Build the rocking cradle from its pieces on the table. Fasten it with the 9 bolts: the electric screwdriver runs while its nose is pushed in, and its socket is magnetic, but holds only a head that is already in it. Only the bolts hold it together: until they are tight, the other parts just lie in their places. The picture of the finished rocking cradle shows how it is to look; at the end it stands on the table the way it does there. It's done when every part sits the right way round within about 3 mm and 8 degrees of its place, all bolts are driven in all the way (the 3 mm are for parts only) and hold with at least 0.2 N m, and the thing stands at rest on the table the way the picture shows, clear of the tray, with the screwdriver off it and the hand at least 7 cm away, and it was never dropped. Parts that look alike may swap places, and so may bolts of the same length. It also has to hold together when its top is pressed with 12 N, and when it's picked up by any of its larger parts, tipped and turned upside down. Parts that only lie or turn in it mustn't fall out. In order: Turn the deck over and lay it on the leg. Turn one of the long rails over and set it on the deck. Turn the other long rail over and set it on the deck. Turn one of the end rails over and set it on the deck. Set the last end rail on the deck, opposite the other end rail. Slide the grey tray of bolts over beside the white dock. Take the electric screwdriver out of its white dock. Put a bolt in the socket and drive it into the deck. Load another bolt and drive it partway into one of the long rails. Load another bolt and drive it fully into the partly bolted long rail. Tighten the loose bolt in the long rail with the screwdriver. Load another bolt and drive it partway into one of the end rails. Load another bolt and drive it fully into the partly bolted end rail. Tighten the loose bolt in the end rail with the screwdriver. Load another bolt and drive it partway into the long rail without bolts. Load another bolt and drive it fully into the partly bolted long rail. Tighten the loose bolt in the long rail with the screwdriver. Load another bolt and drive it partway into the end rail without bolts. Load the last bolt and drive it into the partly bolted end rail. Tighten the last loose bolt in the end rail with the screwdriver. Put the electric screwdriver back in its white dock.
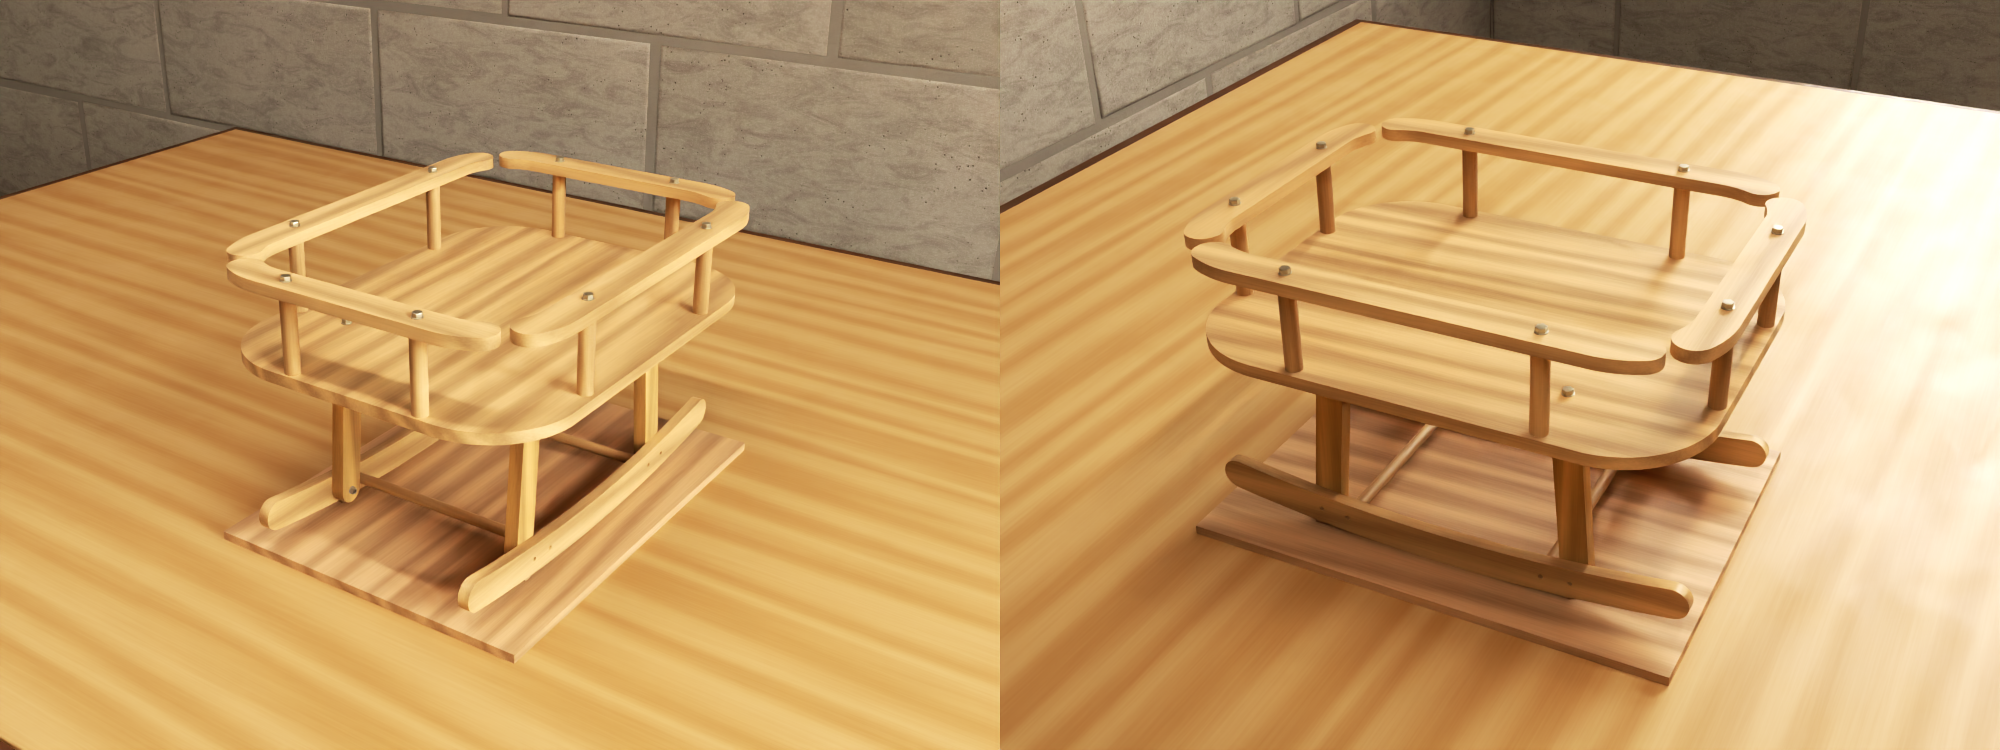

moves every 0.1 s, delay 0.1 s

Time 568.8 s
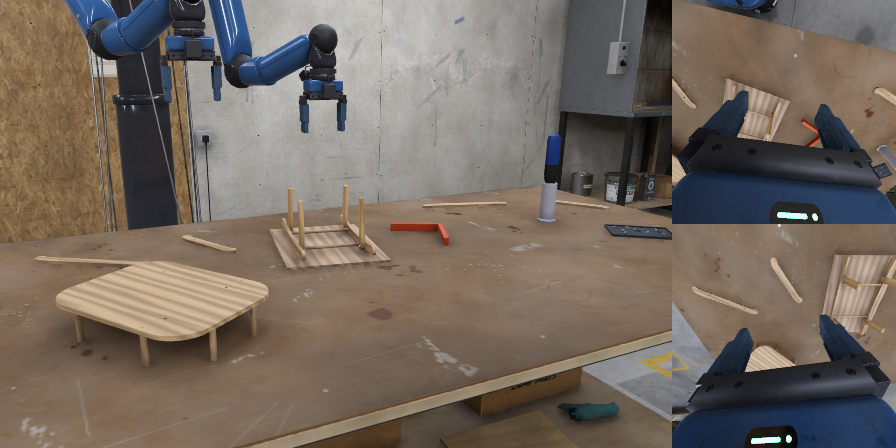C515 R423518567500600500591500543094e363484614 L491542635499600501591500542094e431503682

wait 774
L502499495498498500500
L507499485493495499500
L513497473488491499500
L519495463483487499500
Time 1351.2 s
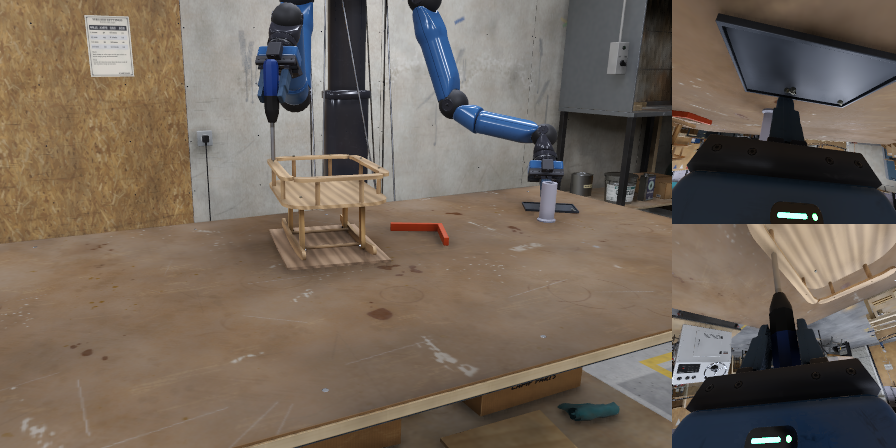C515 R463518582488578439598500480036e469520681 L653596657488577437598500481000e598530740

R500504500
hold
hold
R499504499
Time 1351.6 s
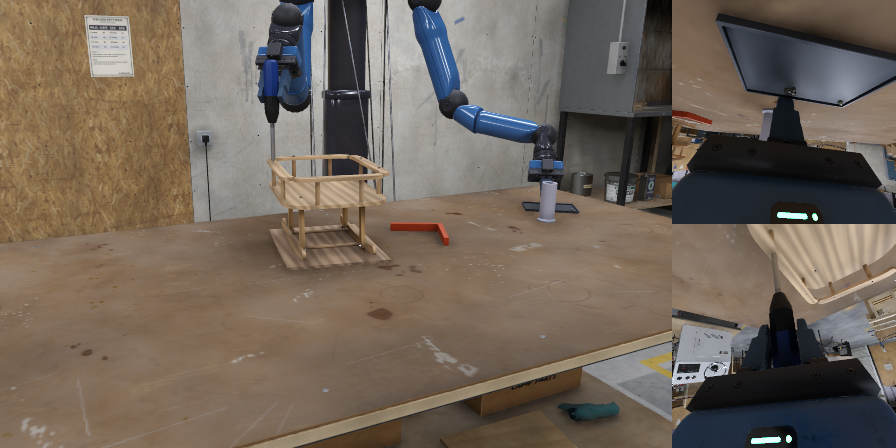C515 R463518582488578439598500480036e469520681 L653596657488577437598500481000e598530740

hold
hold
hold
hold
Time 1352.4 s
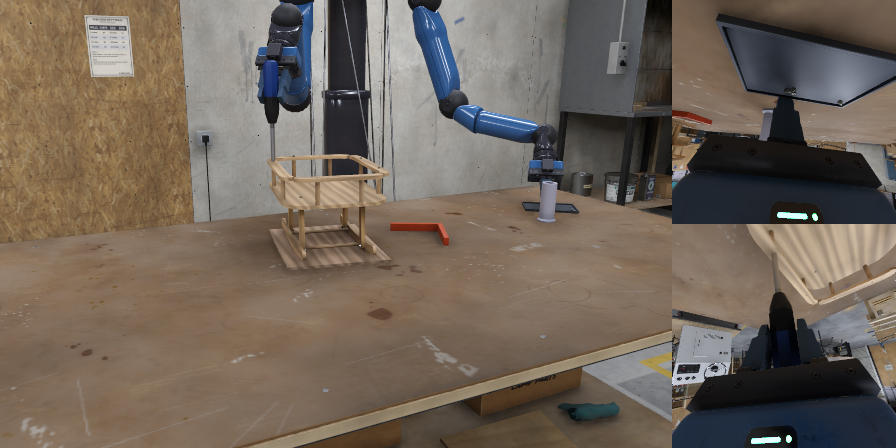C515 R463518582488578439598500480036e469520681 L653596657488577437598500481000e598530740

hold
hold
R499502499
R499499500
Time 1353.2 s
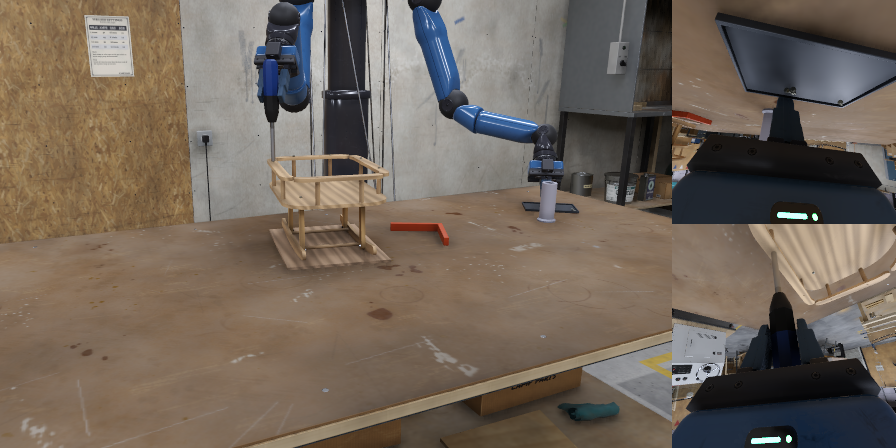C515 R463517582491579439599499485036e468520681 L653596656488577437598500481000e598530740

R500495500
R500493501
R500492502
R500494502
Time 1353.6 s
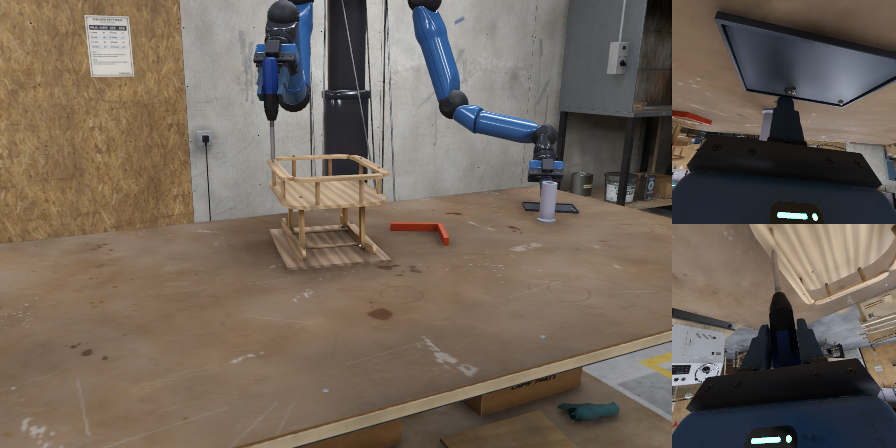C515 R463516582491579439599499485036e468520680 L653596656488577437598500481000e598530740

R500496501500499500500
hold
R500499500 L500500500
hold
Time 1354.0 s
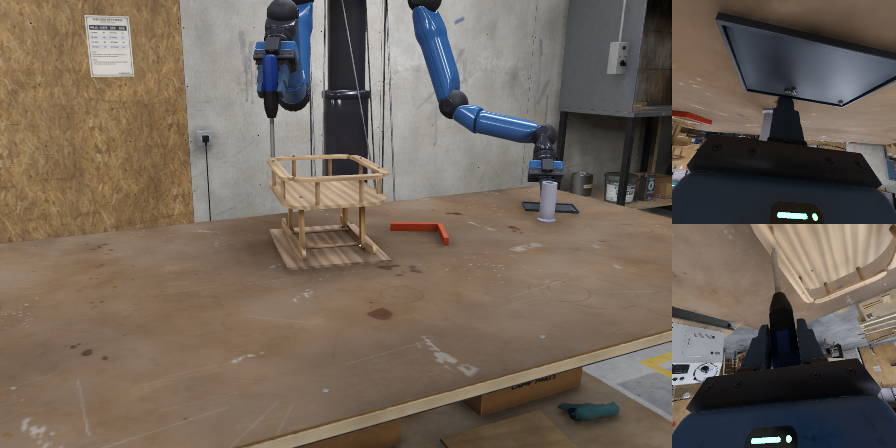C515 R463515582492579439599499486036e468519680 L653596656488577437598500481000e598530740

hold
hold
hold
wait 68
R500494501 L500496500501501500514
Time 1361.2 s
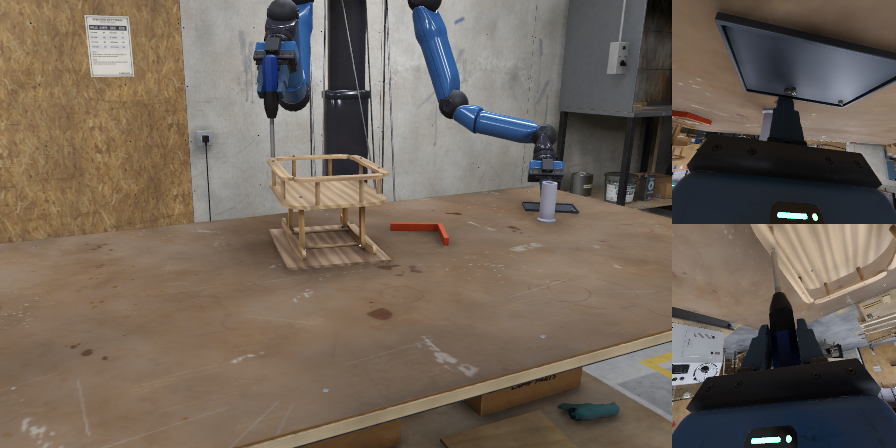C515 R463515582492579439599499486036e468519680 L653596656488577437598500481000e598530740

R500486501 L499488500501503499510
R501478501 L499485500503508498500
R502473501 L499489500506515496500
R502474501 L499494499508521494500
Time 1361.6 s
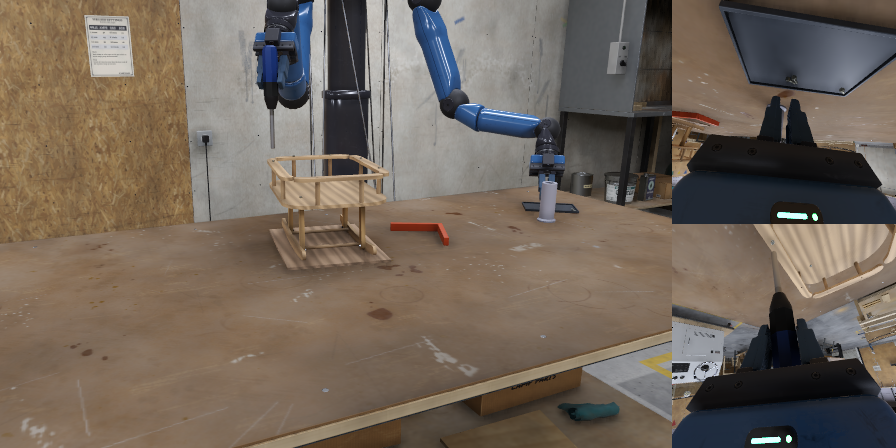C515 R463509582492579439599499486036e468517677 L652592656484579441596498472014e598530740

R501478500 L498498501510524494500
R500485500 L498499503510525495500
R500492501 L498500504509524496500
L499504504507520497500
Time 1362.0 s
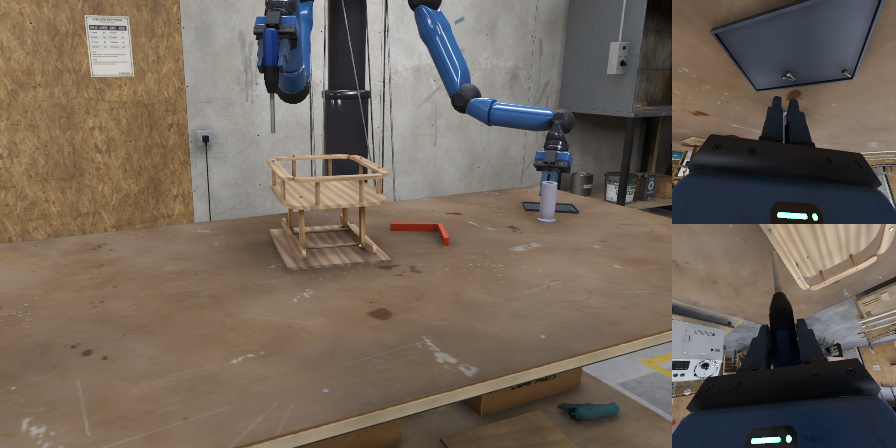C515 R464501582492579439599500486036e468513672 L652591657472589464576498435010e608523730

L500511503504513498500
L500512501502506499500
L500506500501502500500
hold
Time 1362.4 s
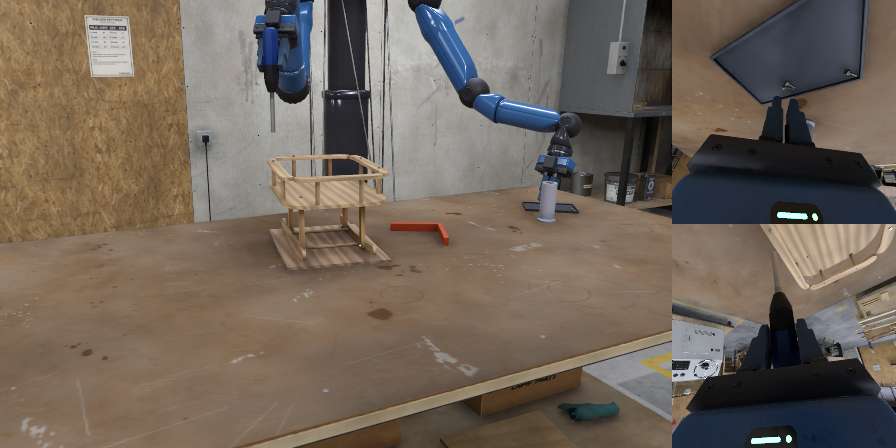C515 R464501582492579439599500486036e468513672 L651595658469591472567500426010e611520725

hold
L500499501
hold
hold
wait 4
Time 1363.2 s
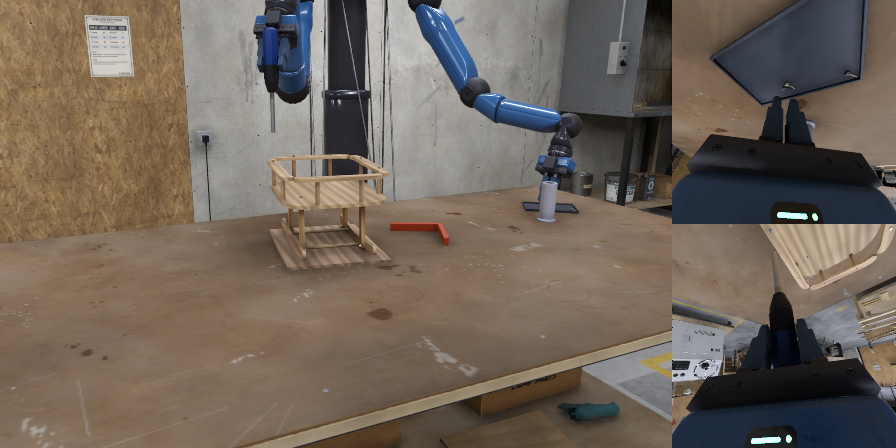C515 R464501582492579439599499486036e468513672 L651595658469591472568500426010e611520726

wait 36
L501499500501496500500
L503498499502491499500
L503497499503486499500
L504496500504481499500
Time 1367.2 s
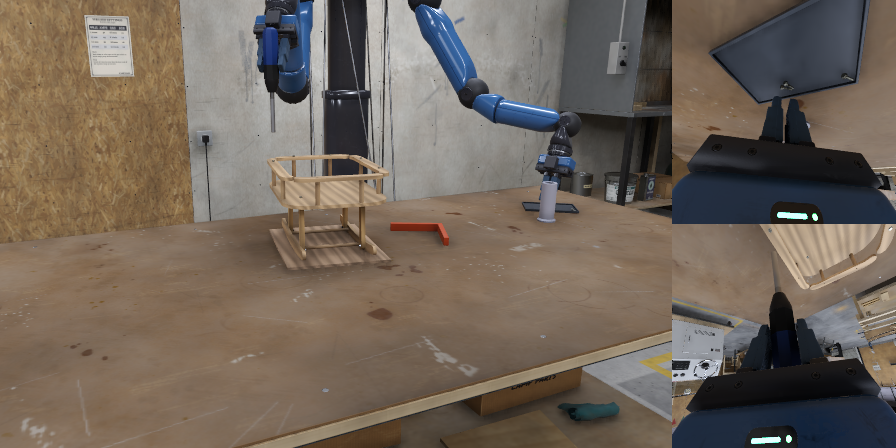C515 R464501582492579439599500486036e468513672 L652594657472592471574501433010e610521726

L504495500504478498500
L504494499503476498500
L503494499502476499500
L503494500501476499500
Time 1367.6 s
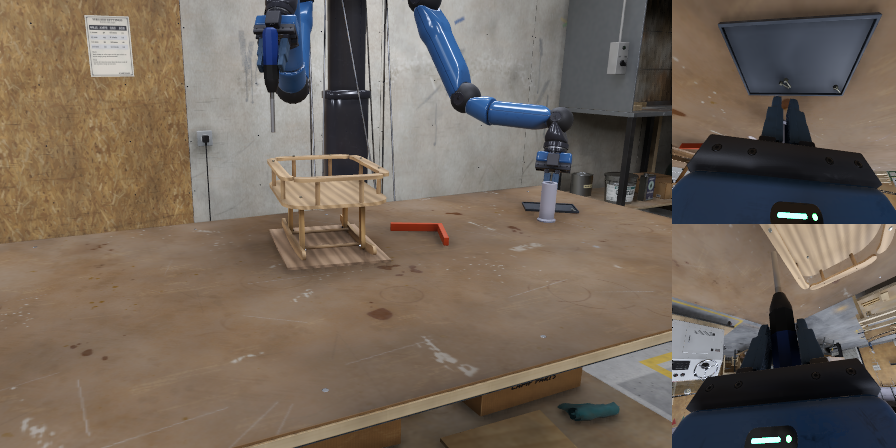C515 R464501582492579439599499486036e468513672 L654592657487594468594502467010e604525730

L503496500500477499500
L503500500500479499500
L502506500499485500500
L501513500499492500500
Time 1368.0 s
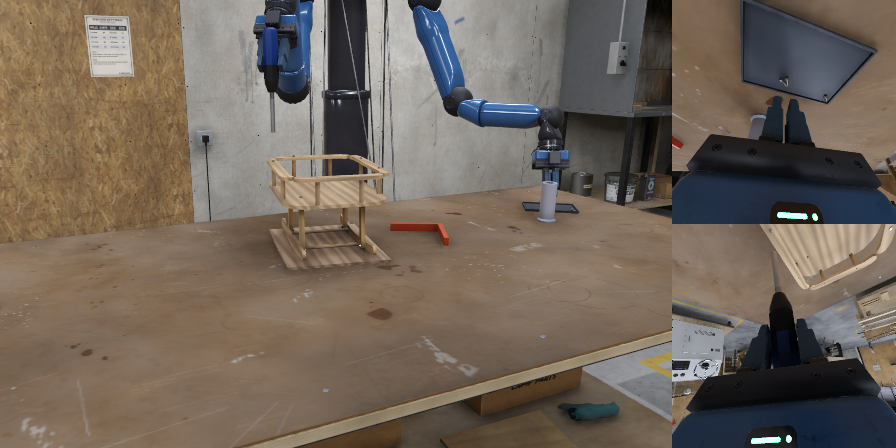C515 R463501582492579439599499486036e468513672 L655592657499594466600500497010e599528733

L500512500
L500505500
hold
hold
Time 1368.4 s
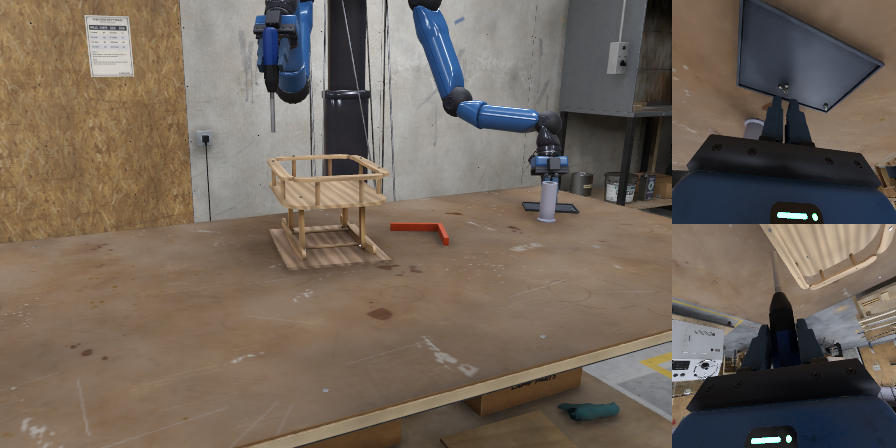C515 R464501582492579439599499486036e468513672 L656595657500594466600500500010e599528733

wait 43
L500501501
L500504501
L500506501
L500505501
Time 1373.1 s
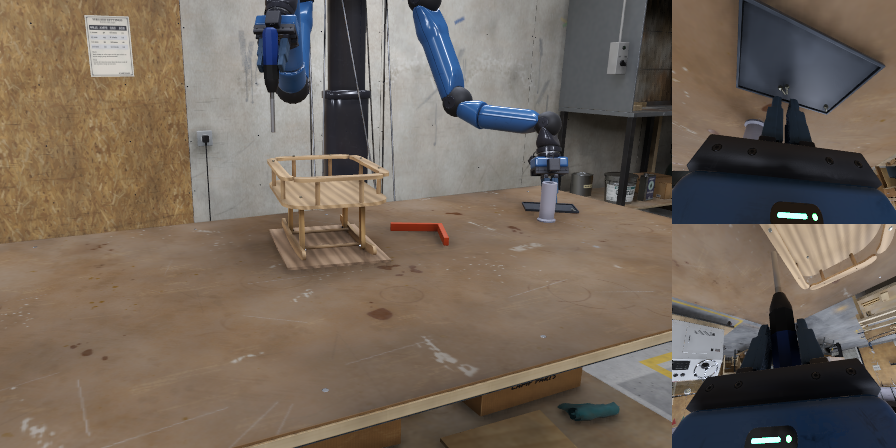C515 R464501582492579439599499486036e468513672 L655597657500594466600500499010e599528733

L500505501
L500505501500499500500
L500503500
L500504501
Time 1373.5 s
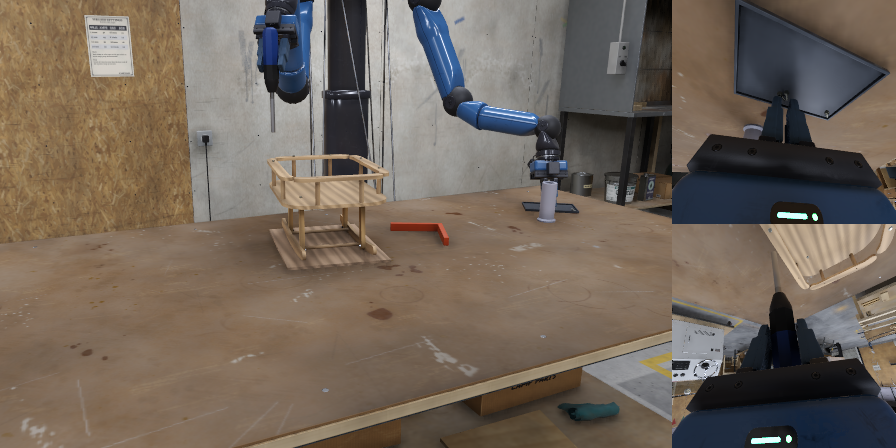C515 R463501582492579439599499486036e468513672 L655599657500594466600500500010e599527732

hold
L500505500
L500506500500500500490
hold
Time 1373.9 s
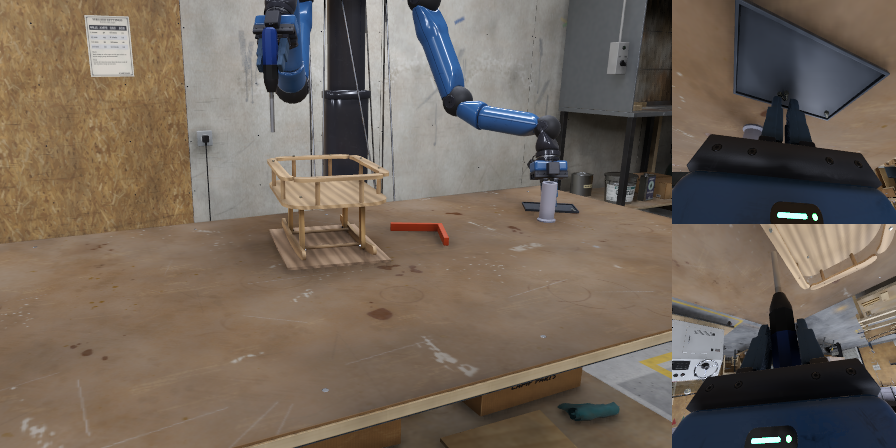C515 R463501582492579439599499486036e468513672 L655599657500594466600500500010e600527732

hold
hold
hold
hold
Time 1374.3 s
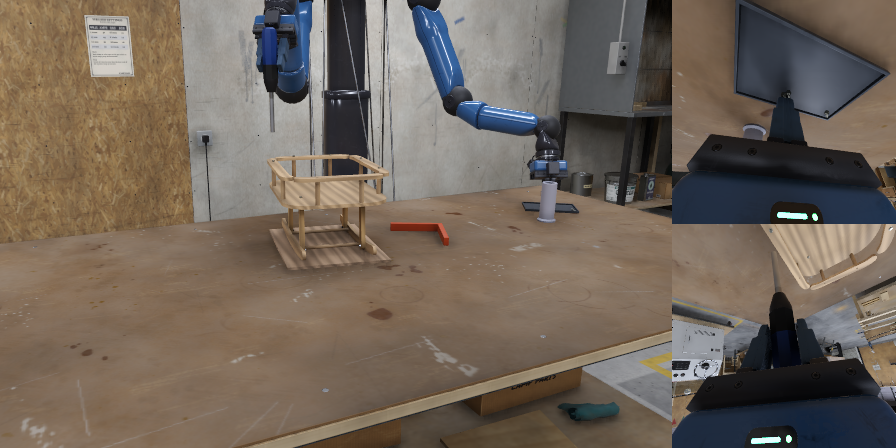C515 R463501583492579439599499486036e468513672 L655599657500594466600500500000e600527732

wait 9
L500506500500500500514
L500506500500500500510
hold
hold
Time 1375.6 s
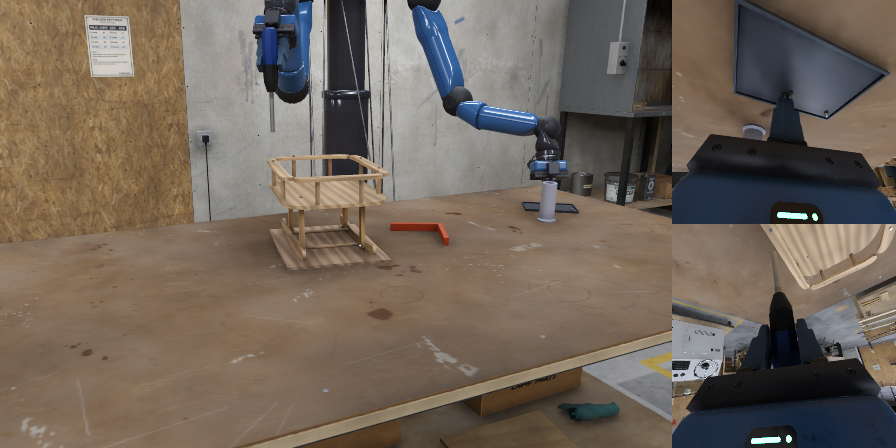C515 R463501583492579439599499486036e468513672 L655599657500594465600500500000e600527732

hold
hold
L499501502
L500492502
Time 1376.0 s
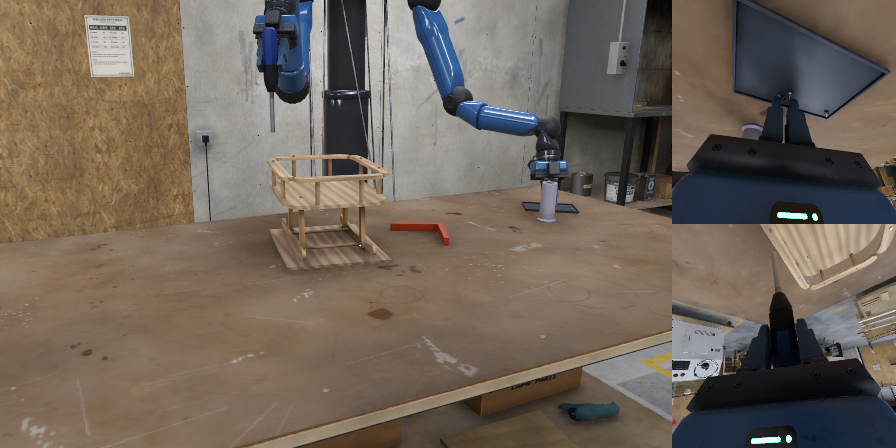C515 R463501582492579439599499486036e468513672 L656599657500594465600500500010e599528733

L501482500501496501500
L500475500501489501500
L499478501501481500500
L499487501501475500500
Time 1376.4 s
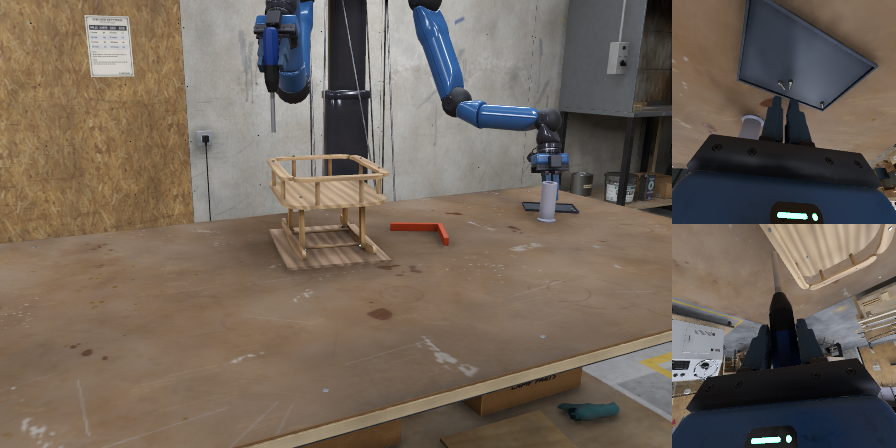C515 R464501582492579439599500486036e469513672 L656591657504594467599500513010e597529734

L500496500500473500500
L501503499499473500500
L502510500499479500500
L501517501499488500500
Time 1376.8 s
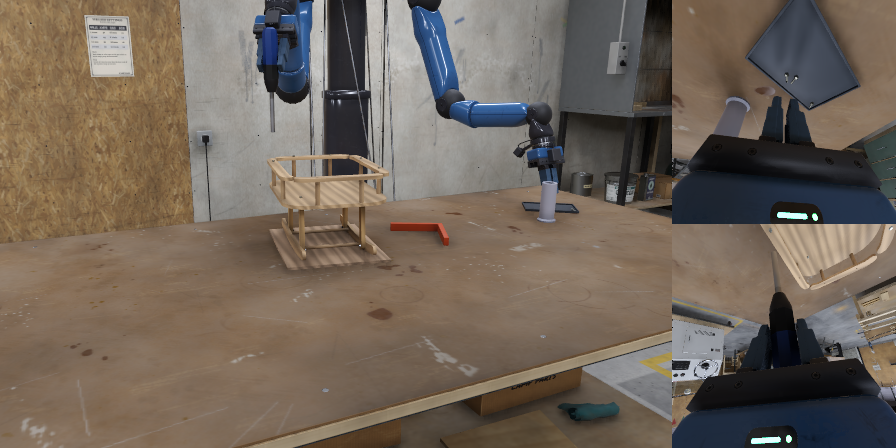C515 R463501582492579439599499486036e468513672 L656589657516594471588500547010e594530735

L500516501499495500500
L500508501
hold
hold
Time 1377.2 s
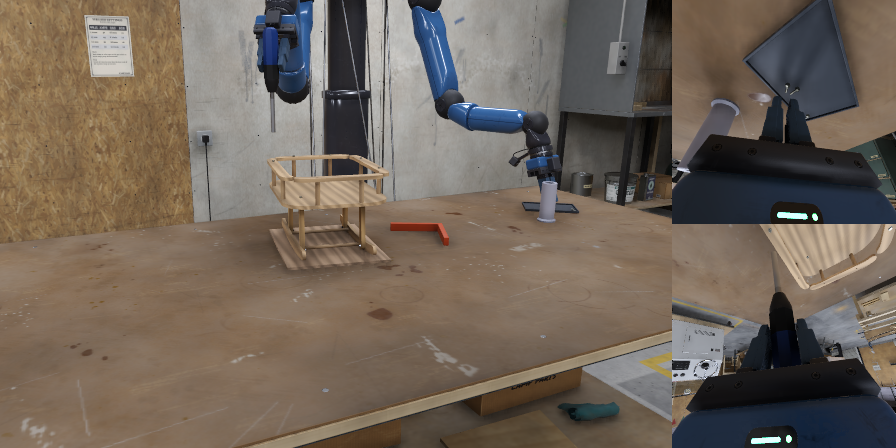C515 R464501582492579439599499486036e468513672 L656595657519594472582500557010e593530734

hold
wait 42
L500500500
L500503500500499500500
L500505500500498500500
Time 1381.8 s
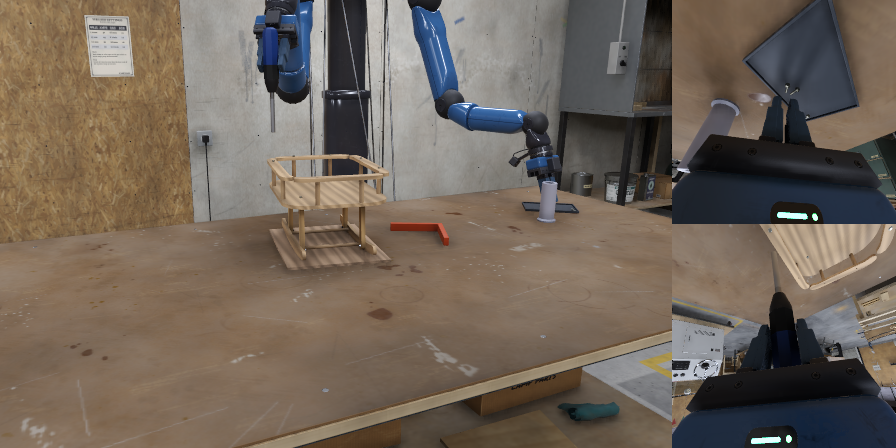C515 R464501582492579439599499486036e468513672 L656596657520594472582500557010e593530734

L500506500500498500500
L500505501500498500500
L500504501
L500503500
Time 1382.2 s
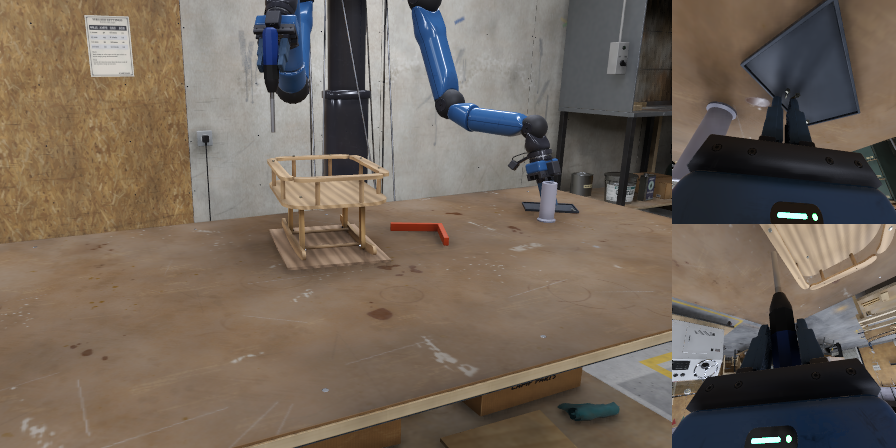C515 R464501582492579439599499486036e468513672 L656598657520594473581500559010e593530734

L500503500
L499503501
L500504501
hold
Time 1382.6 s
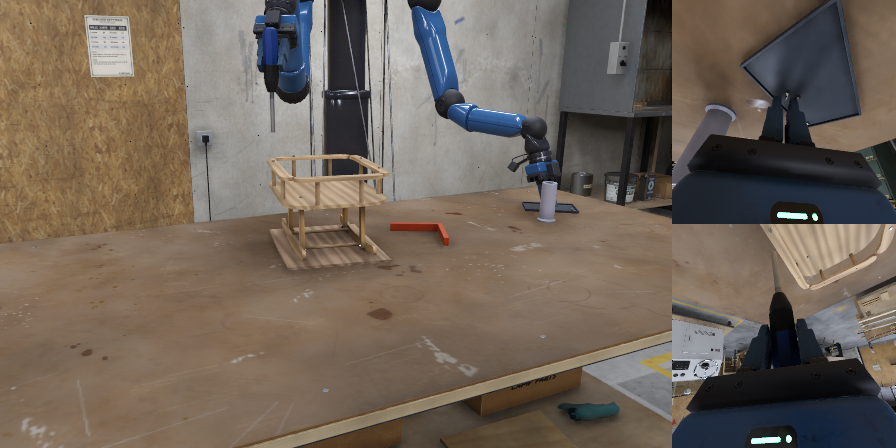C515 R463501582492579439599499486036e468513672 L656599657521594472581500559010e593530734

hold
L500504501500500501490
hold
hold
hold
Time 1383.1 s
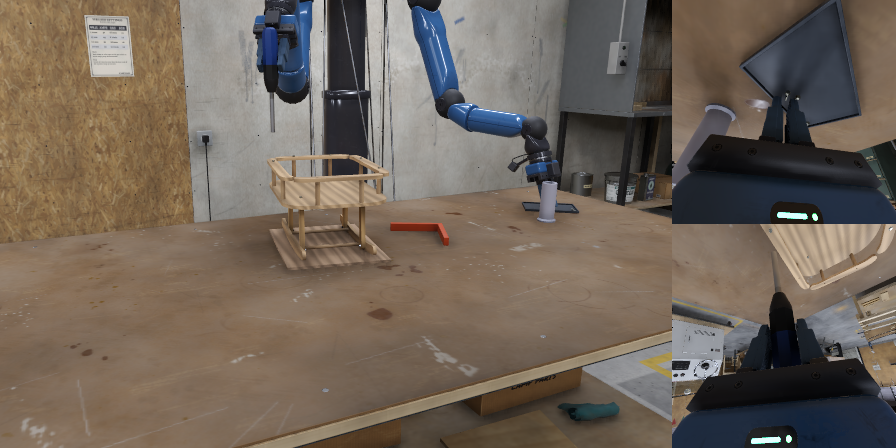C515 R463501582492579439599499486036e468513672 L656599657521594472581500559010e594530734

hold
hold
hold
hold
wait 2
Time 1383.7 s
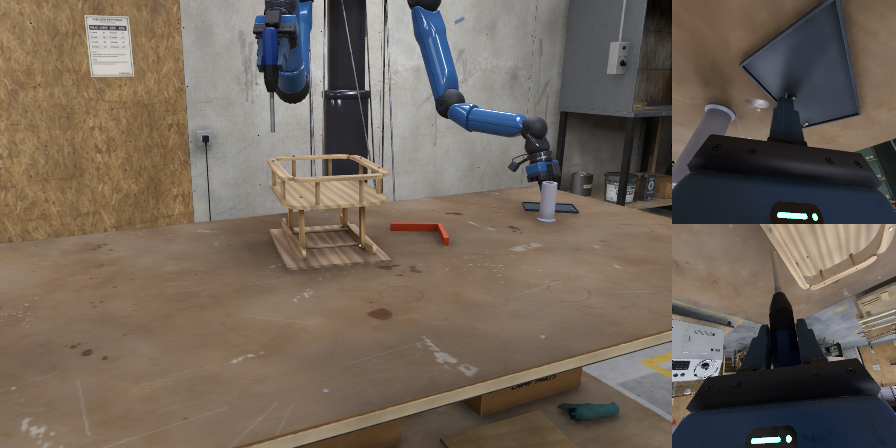C515 R463501582492579439599499486036e468513672 L656599657521594472581500559000e594530734

hold
hold
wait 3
L499504501500500501514
L499504501500500501510
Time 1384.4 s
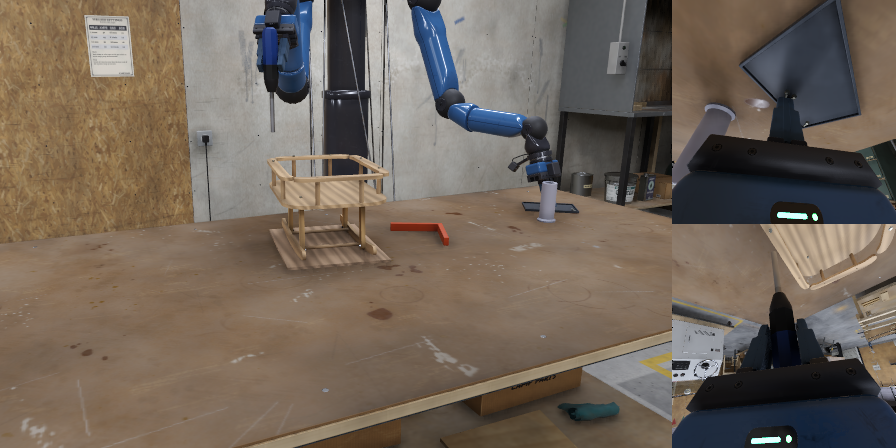C515 R463501582492579439599499486036e468513672 L656599657520594472581500559000e594530734

hold
L499504501501500500500
hold
hold
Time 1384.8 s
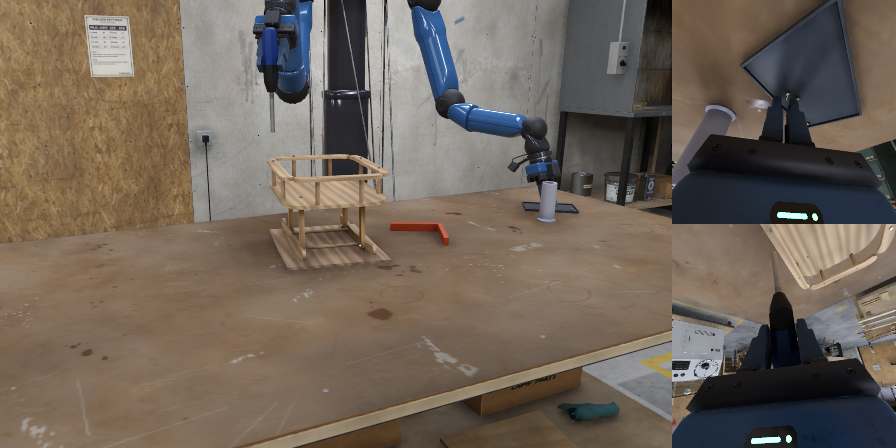C515 R463501582492579439599499486036e468513672 L656599657521594472581500559010e594530734

L500501501
L500493501
L502484501500498500490
L507476501500494499500
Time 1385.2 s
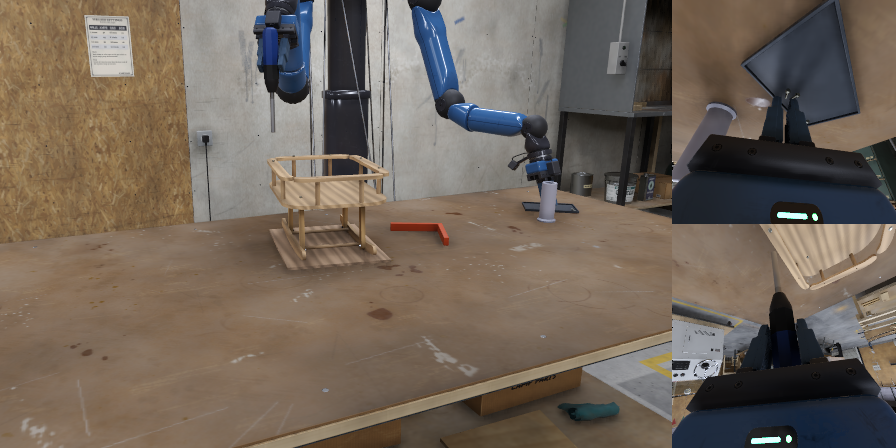C515 R464501582492579439599500486036e468513672 L656596657521594473580500560000e593530734

L511475501500490497500
L517479500499483494500
L520485500498477492500
L522489500497476491500
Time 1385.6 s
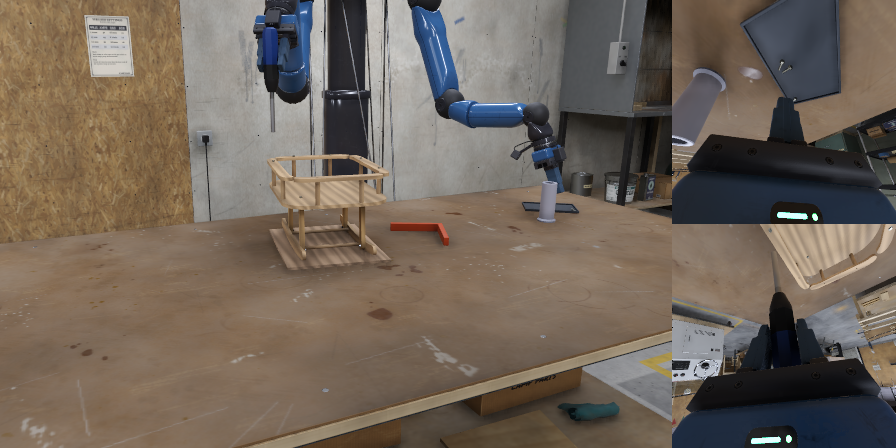C515 R463501582492579439599499486036e468513672 L663587657535591479562495578000e593529733

L522493499495476490500
L521495497493477489500
L520499496492479489500
L516510495492483490500
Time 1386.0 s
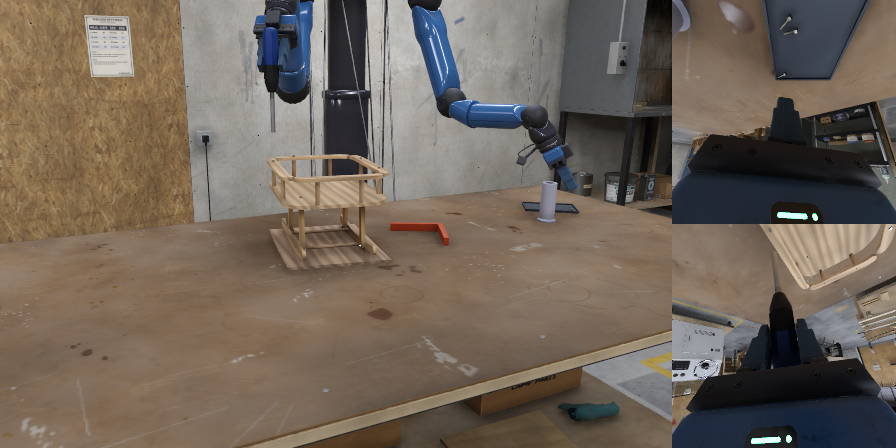C515 R464501582492579439599499486036e468513672 L673585656556582487530495595000e594528729

L511521496493488492500
L505523499496494496500
L501518500498498499500
L500510501
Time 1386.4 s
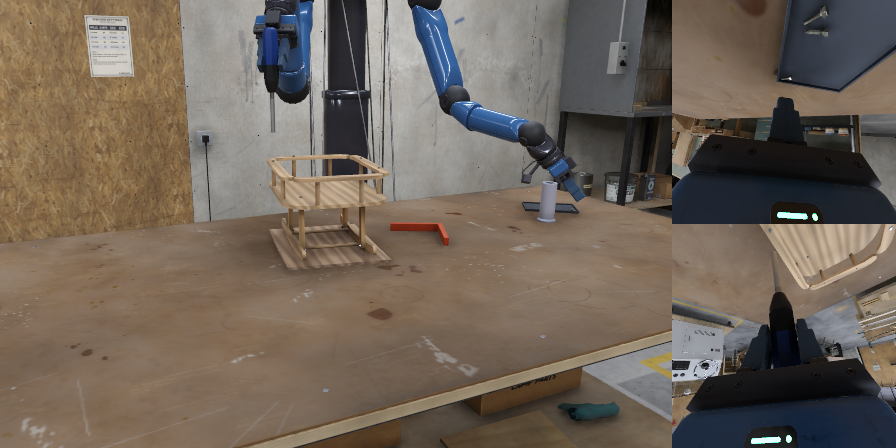C515 R464501582492579439599500486036e468513672 L676594654563577488518500598000e596526725

hold
hold
hold
hold
hold
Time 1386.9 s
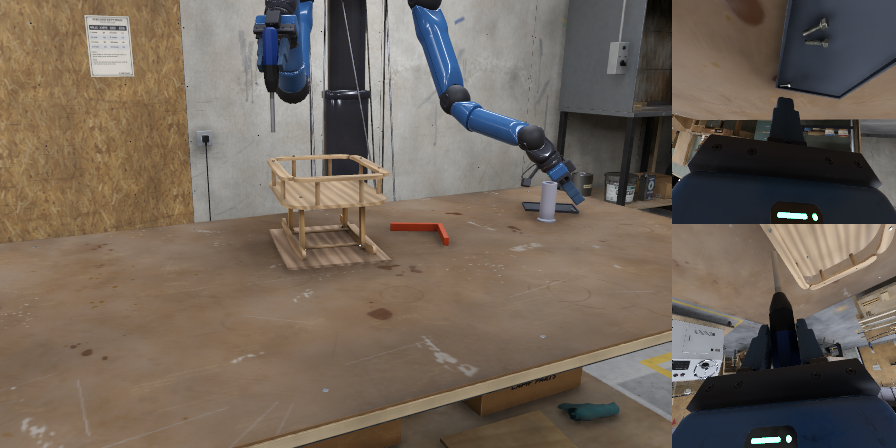C515 R464501582492579439599499486036e468513672 L676594655563577488519500598000e596526725

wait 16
L499500501
L499503501
L500505501
L500506500
L500505500
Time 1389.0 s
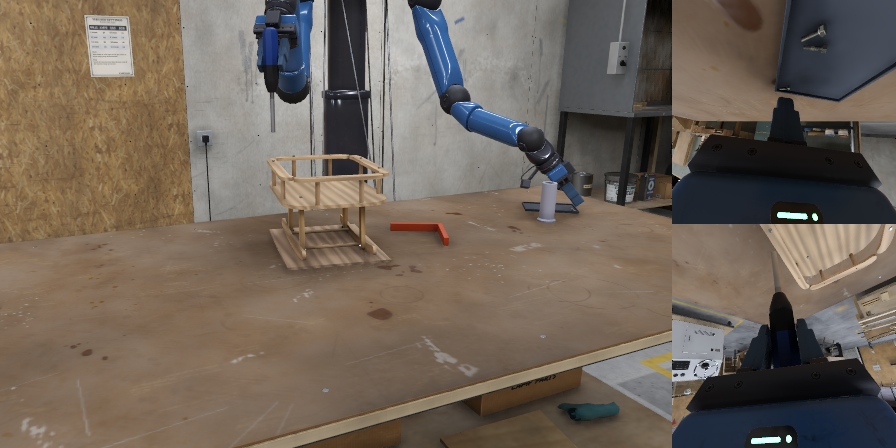C515 R464501582492579439599499486036e468513672 L676596655563577488519500598000e596526725

L500504500
L499503501
hold
L497500501
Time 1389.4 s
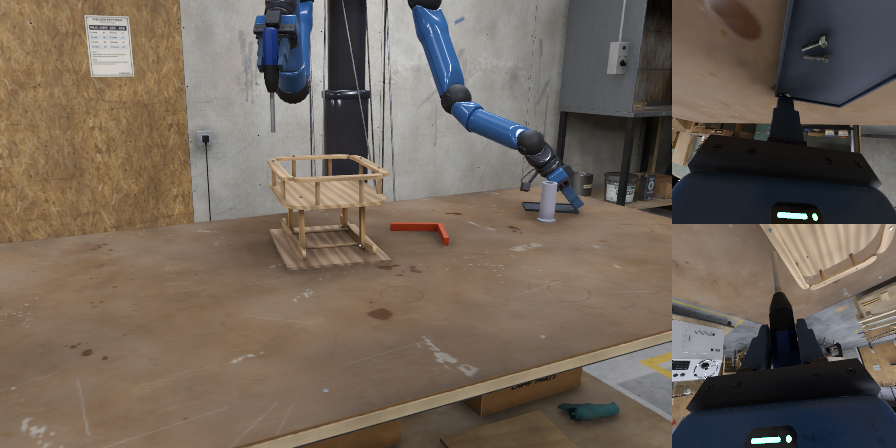C515 R464501582492579439599499486036e468513672 L676598655563577488519500598000e596526724

L496499501
L496500502
L495499502
L495498501
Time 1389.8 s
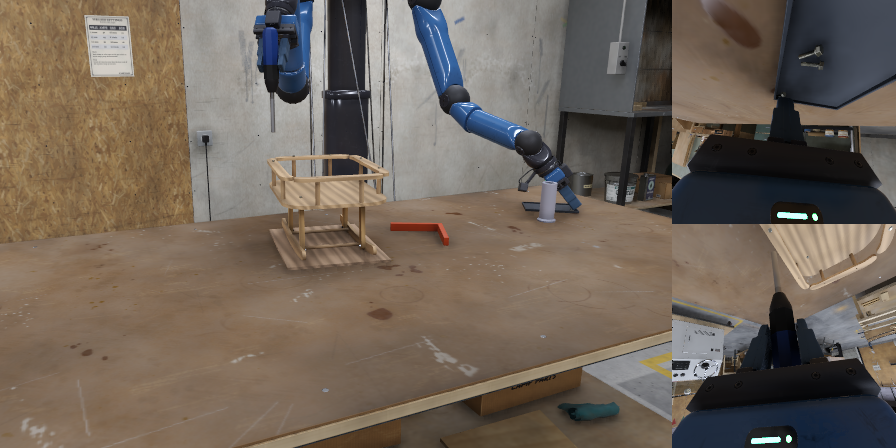C515 R464501582492579439599499486036e468513672 L674598655563577488519500598000e595526726

L498496501
L501494500
hold
hold
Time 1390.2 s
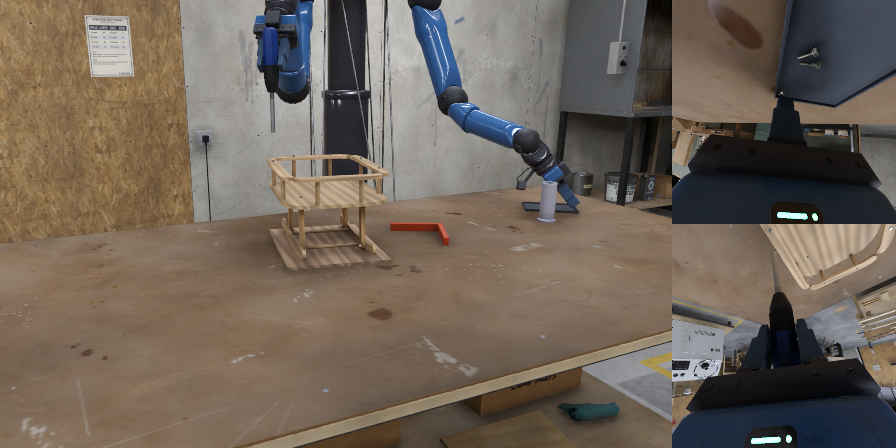C515 R464501582492579439599499486036e468513672 L673596655563577488519500598000e594527726

hold
hold
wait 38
L500493500
L501484500
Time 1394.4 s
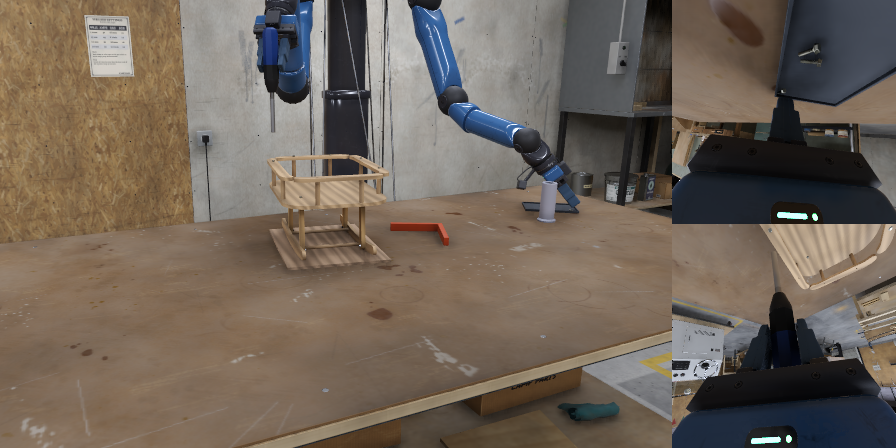C515 R464501582492579439599499486036e468513672 L673596655563577488519500598000e594527726

L501477500497496504500
L500474502492490509500
L499480503488487514500
L498492503486485517500
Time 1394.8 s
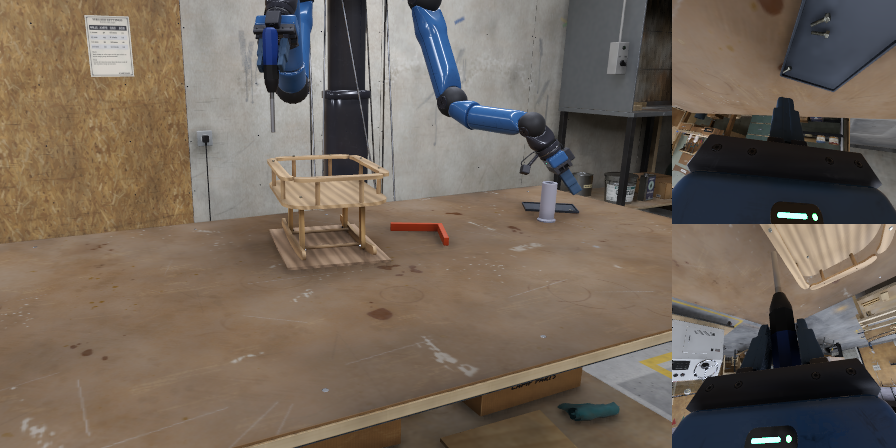C515 R463501582492579439599499486036e468513672 L673586655555583487505513599000e595528728

L497500501485483518500
L496504500485483519500
L495505499486483519500
L495505499487483519500
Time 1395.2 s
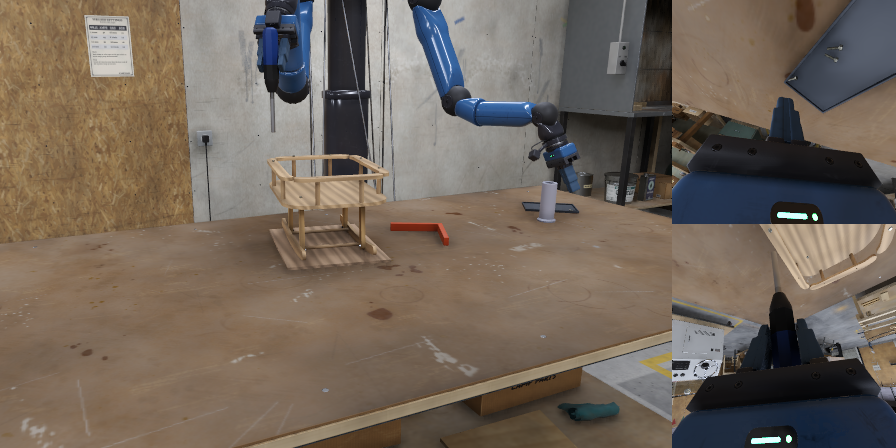C515 R464501582492579439599499486036e468513672 L671587655534591478473532591000e599527729

L496504498487483519500
L496504498487482519500
L497502497487482519500
L497501497488482520500
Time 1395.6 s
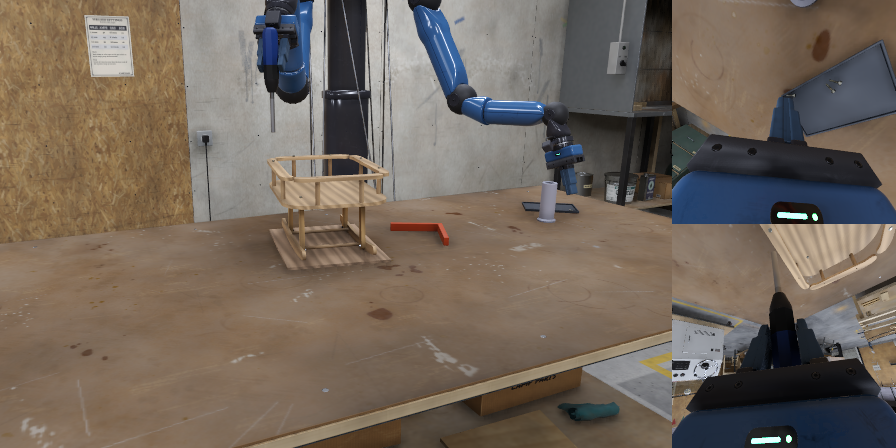C515 R464501582492579439599499486036e468513672 L669589654515593466440536571000e603525729

L498499496489482520500
L499498496489482520500
L501498496488483520500
L501498496489483520500
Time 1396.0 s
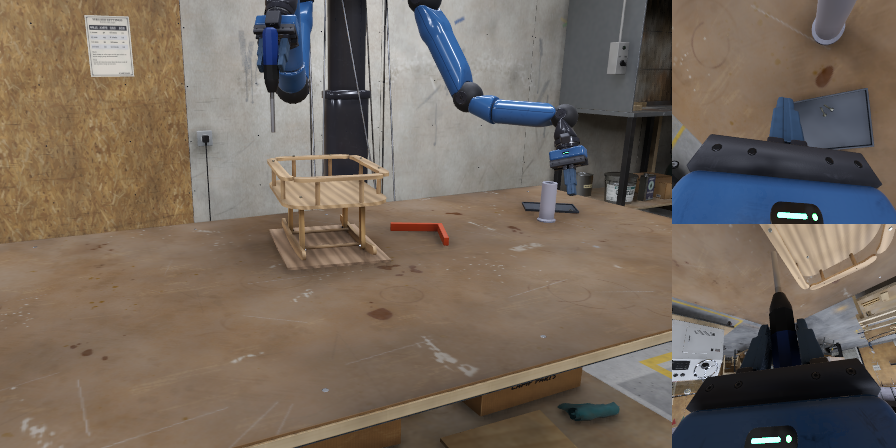C515 R464501582492579439599499486036e468513672 L668588651498588452414523545000e608523730

L502499497490483520500
L504502498490484519500
L504509499492488514500
L503516500496493507500
